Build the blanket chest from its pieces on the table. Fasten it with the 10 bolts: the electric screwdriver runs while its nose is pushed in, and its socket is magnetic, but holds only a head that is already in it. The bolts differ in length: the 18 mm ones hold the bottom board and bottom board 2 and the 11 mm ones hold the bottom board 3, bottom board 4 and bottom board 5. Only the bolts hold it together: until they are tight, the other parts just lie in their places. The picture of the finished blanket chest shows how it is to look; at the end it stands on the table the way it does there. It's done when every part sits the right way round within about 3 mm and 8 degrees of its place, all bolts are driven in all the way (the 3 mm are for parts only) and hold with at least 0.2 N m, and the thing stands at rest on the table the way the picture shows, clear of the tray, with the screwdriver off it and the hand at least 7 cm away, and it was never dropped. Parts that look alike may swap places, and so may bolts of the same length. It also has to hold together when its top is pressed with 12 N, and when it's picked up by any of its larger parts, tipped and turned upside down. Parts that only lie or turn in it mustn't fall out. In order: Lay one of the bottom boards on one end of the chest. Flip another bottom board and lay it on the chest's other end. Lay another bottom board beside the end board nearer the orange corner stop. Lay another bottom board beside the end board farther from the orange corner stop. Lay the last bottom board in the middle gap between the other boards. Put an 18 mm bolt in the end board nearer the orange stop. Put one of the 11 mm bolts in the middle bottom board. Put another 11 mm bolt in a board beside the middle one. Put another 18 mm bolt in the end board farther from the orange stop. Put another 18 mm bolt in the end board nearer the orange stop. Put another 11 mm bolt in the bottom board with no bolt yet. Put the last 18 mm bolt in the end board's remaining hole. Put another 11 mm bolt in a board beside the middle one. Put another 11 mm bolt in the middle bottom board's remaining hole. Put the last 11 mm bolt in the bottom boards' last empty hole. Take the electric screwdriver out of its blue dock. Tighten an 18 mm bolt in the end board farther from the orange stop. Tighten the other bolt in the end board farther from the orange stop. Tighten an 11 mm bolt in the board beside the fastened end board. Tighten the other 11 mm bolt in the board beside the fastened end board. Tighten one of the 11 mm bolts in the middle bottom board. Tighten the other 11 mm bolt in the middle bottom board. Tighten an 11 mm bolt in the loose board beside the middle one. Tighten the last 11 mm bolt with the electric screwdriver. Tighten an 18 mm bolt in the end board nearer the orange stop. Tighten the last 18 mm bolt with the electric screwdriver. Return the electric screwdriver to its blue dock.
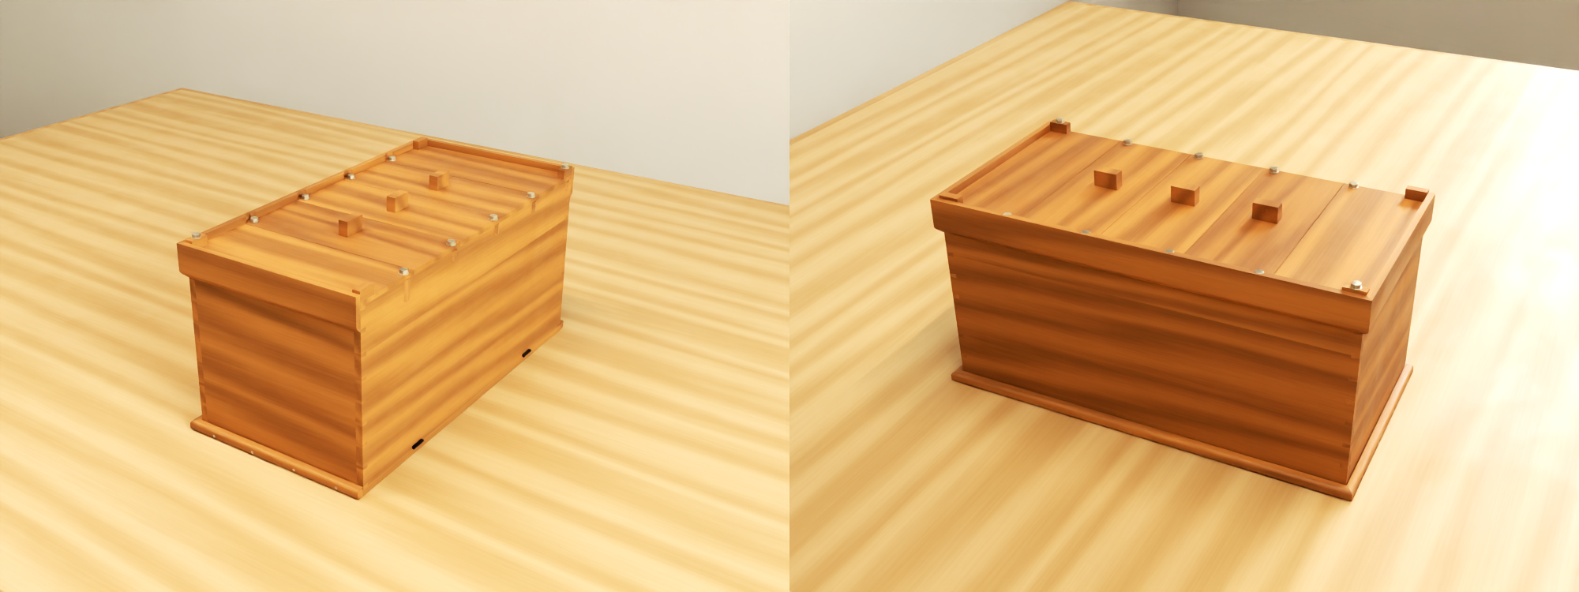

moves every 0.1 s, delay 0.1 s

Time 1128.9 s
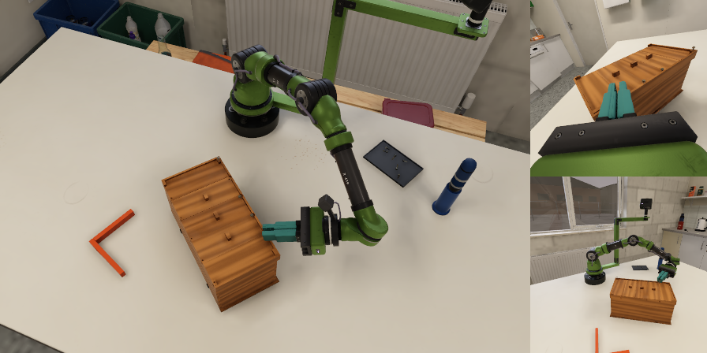C555 R500708360402519505505500600006e528667423

hold
hold
hold
hold
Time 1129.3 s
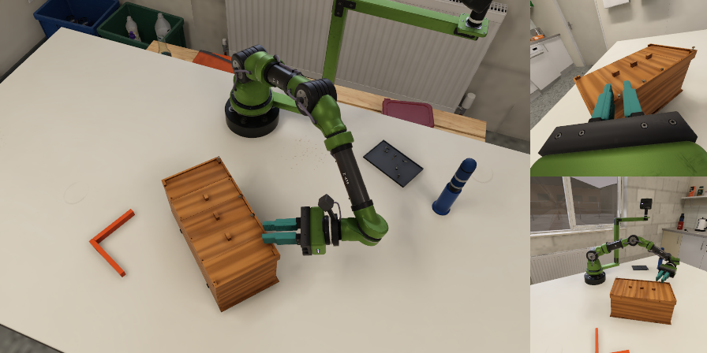C555 R500708360402519505505500600020e528667423

hold
hold
hold
hold
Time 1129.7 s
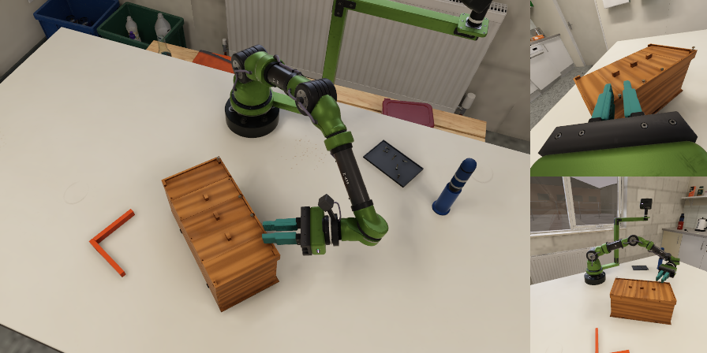C555 R500708360402519505505500600020e528667423

hold
hold
hold
hold
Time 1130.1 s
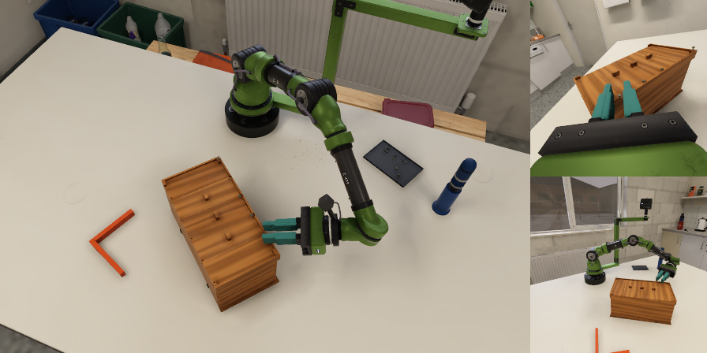C555 R500708360402519505505500600020e528667423

hold
hold
hold
hold
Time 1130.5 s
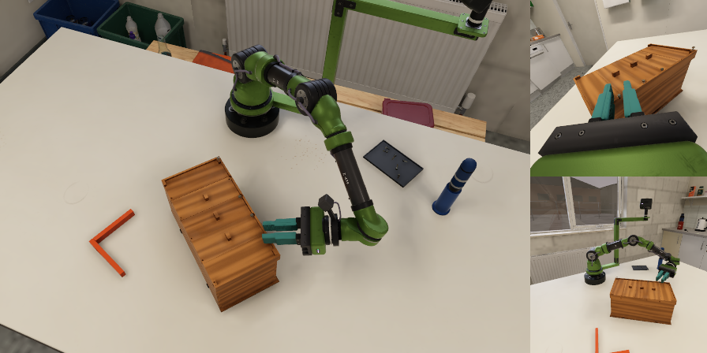C555 R500708360402519505505500600020e528667423

hold
hold
hold
hold
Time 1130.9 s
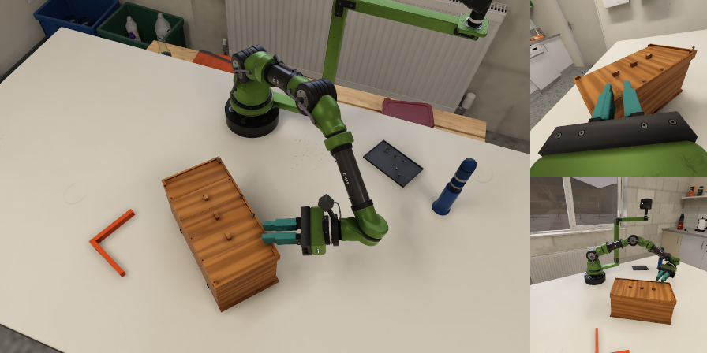C555 R500708360402519505505500600020e528667423

hold
R500499500
R500497500
R502494501501499499500
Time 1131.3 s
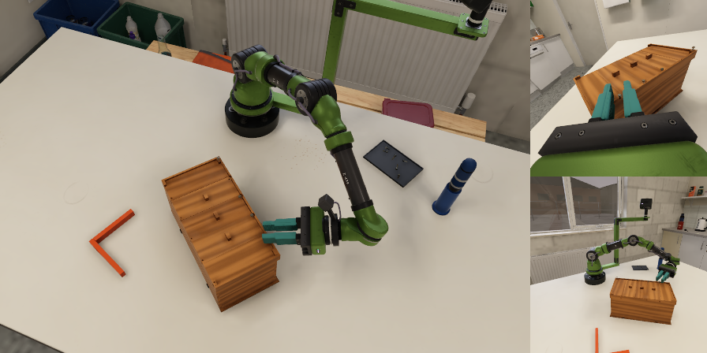C555 R500708360402519505505500600020e528667423

R504493503502499498500
R511495509504499496500
R518500515506499492490
R526506522509498488500
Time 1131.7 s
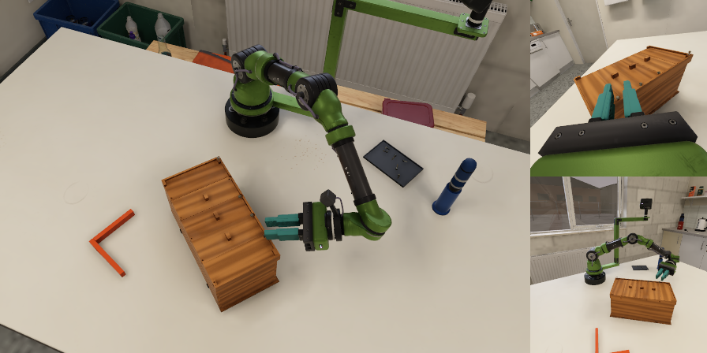C555 R502705362402522504504497600020e529663425

R533511528511497485500
R537514531513495484500e497481511
R538516532513495483500
R539516533512494483500
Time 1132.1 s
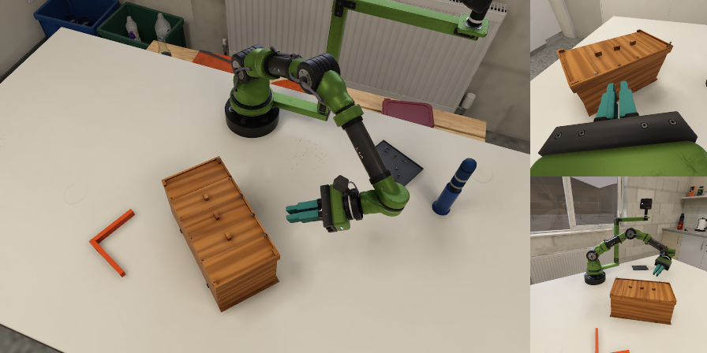C555 R516710374409541504496481598010e529655431

R540515533512493483500
R540515532512493482500
R540515532511492482500
R540515533510491482500
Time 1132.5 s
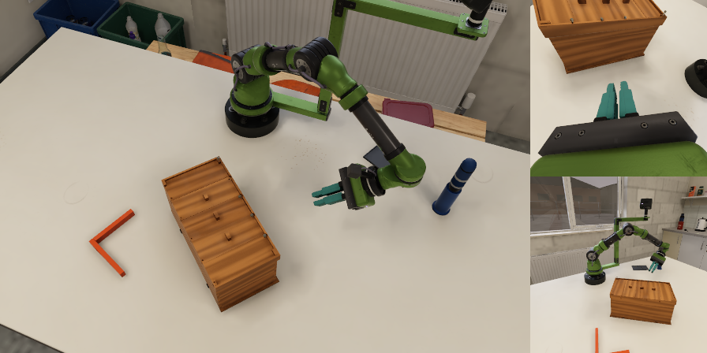C555 R533717388422562505479466592010e527649434

R540515533510490483500e493494501
R540515533510490483500
R541515533509489482500
R541515533508489482500
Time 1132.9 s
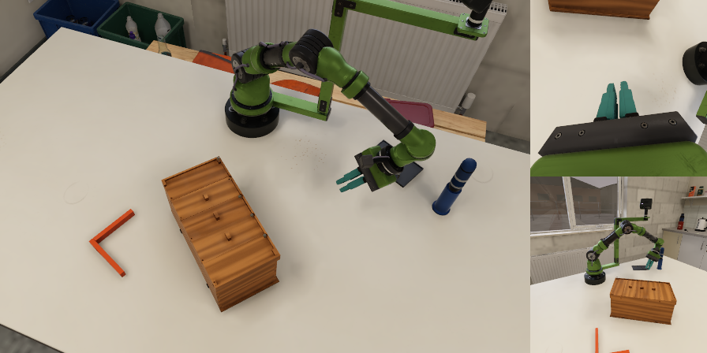C555 R551723403440579506456461581010e524646436

R541514533507488482500
R542513533506488482500
R542513533505487482500
R542514533504487483500
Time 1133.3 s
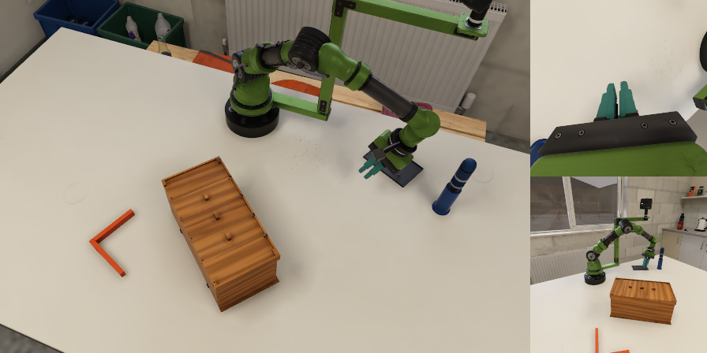C555 R569730418462592506432468566010e524645436

R542513532504487483500
R540513530503487483500
R538514527502487483500
R532514522501489485500
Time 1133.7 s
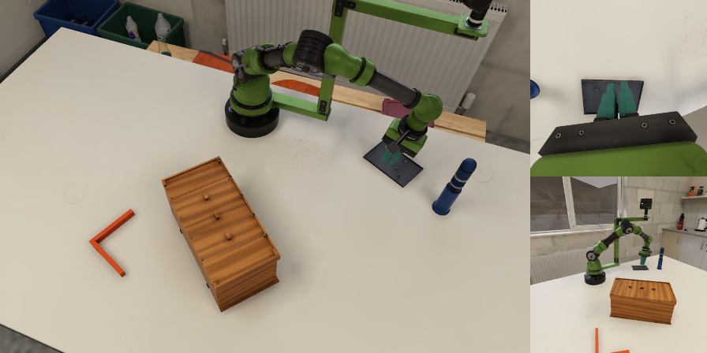C555 R587735433485599506414484549010e525646436

R524514516500492489500e504509494
R514512508500495493500
R506510502500497496500
hold
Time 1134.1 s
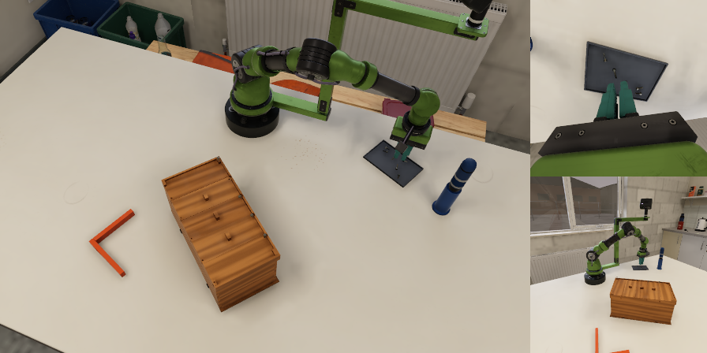C555 R598741440501600507407499537010e527650434

hold
R500500499
hold
hold
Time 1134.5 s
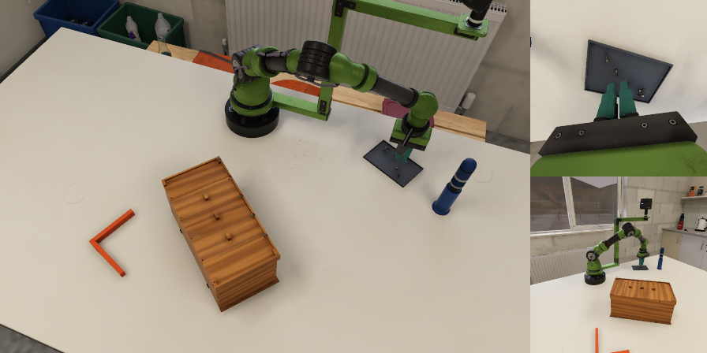C555 R599742440503600507407500536010e528650434

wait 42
R499502498
R497505494
R495508490500501500500
R495511488
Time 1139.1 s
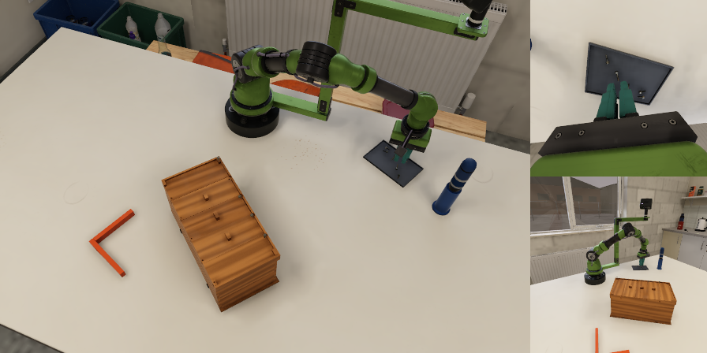C555 R598743439503600507407500536010e527651433

R496512491500501500500
R498510495
R499507498
R500504499
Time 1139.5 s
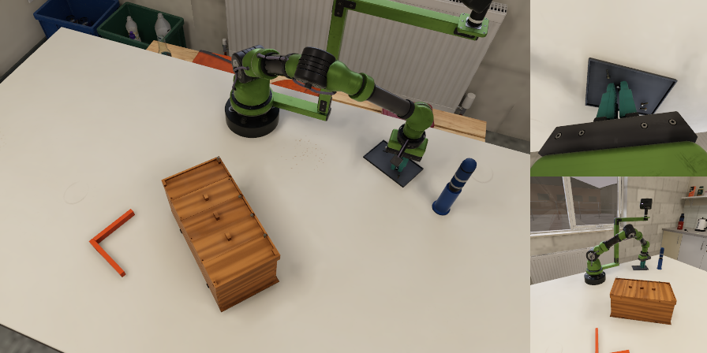C555 R596748435503600507407500538010e527653431

R500502500
R500501500500500500490
hold
hold
hold
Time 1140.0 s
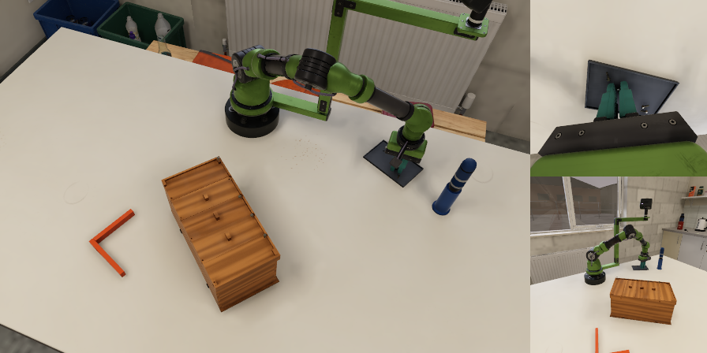C555 R596749435503600507407500538010e527654431

hold
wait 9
R500499501
R500497501500502500500
R499494501500507500500
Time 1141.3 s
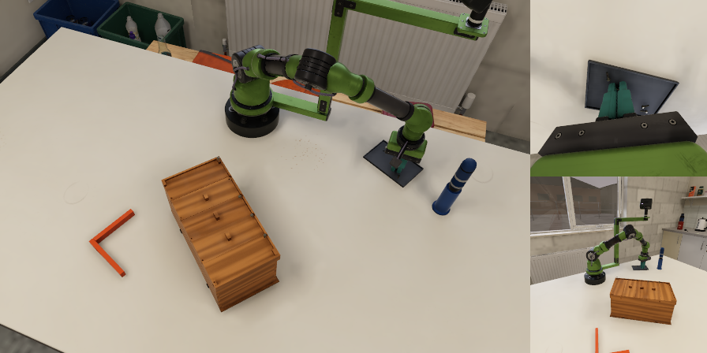C555 R596749435503600507407500538006e527653431

R498493502500512500500
R498496503500518500500
R498499503500521500500
R498504503500516500500
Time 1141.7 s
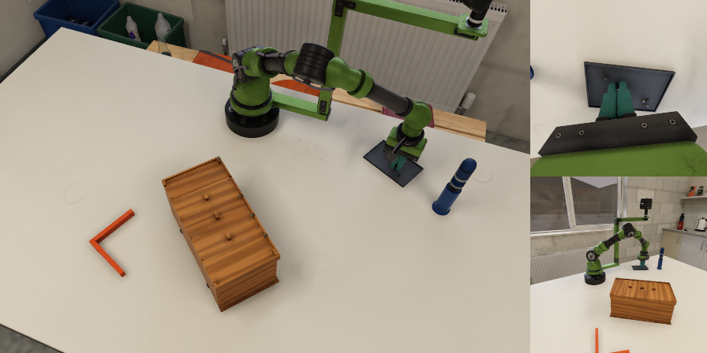C555 R596747436504600506416500554006e526651432

R499506502500509500500
R500506501500504500500
R500504500500501500514
R500502500500500500504
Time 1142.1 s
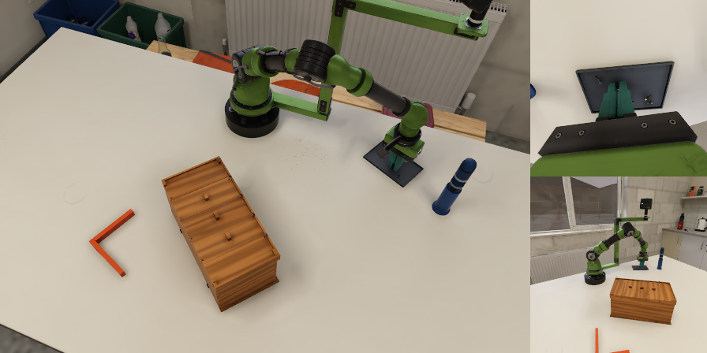C555 R595749437505600505426500567006e527650433

hold
hold
hold
hold
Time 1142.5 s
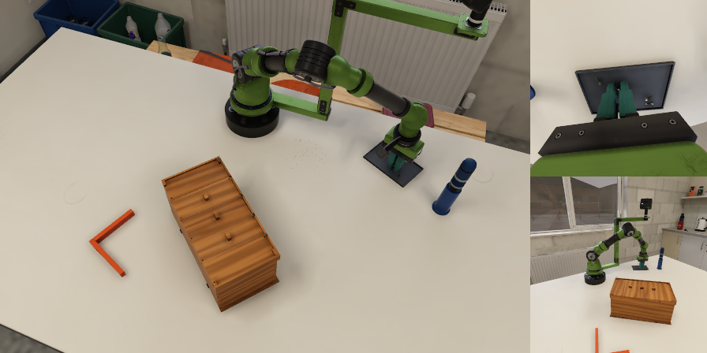C555 R595749437505600505426500568010e527650433

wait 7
R500500500
R500498500
R500495500
R502492502
R505490505
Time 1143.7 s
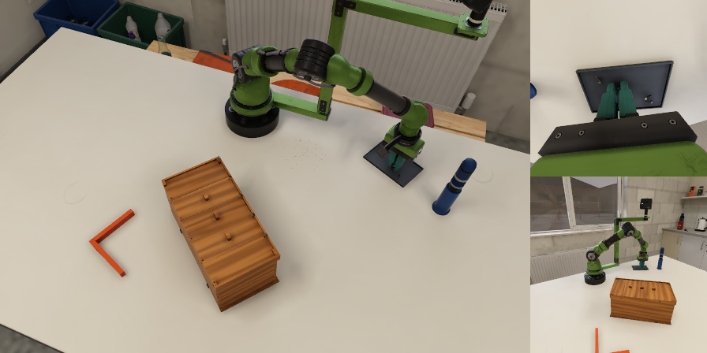C555 R595748437505600505426500567010e526650433

R508490508
R508491509
R507493508
R505496505
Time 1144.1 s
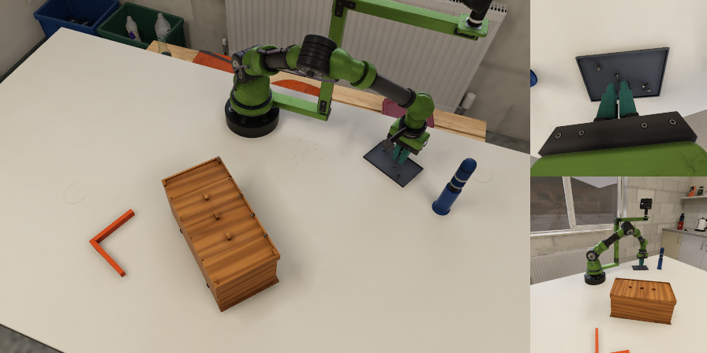C555 R598743440505600505426500567010e528648436

hold
R501499501
hold
R500500500
hold
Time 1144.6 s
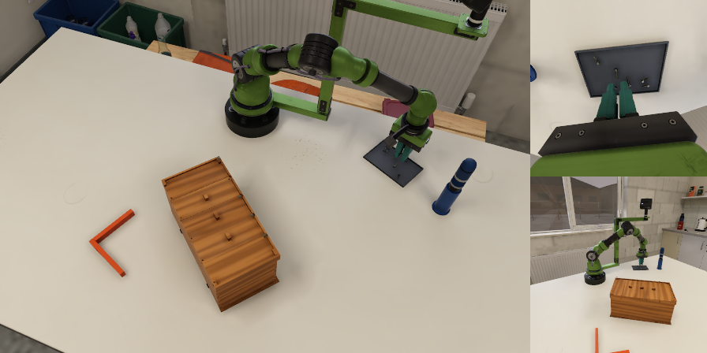C555 R599743441505600505426500567010e528648436

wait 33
R498501498
R495502496
R492504492500501500500
R489506488
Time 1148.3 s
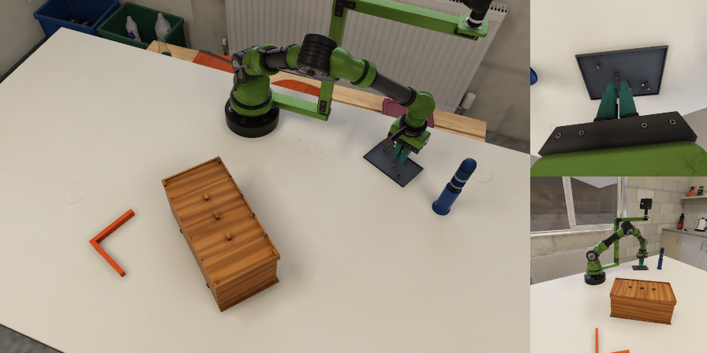C555 R598743440505600505426500567010e528648436

R488508487500502500500
R490509489
R494509493
R497508497
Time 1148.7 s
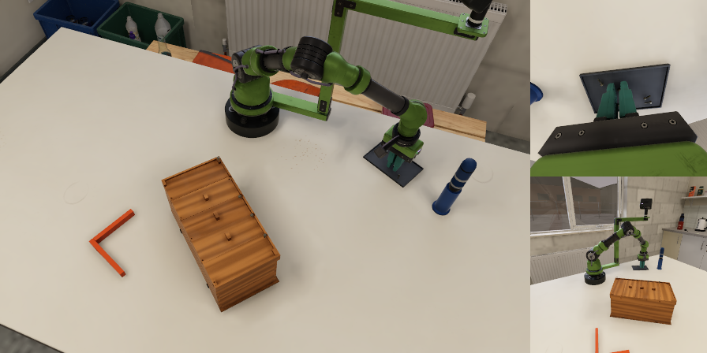C555 R593747435505600505428500569010e525648434

R499506500
R500504500
hold
R500502500
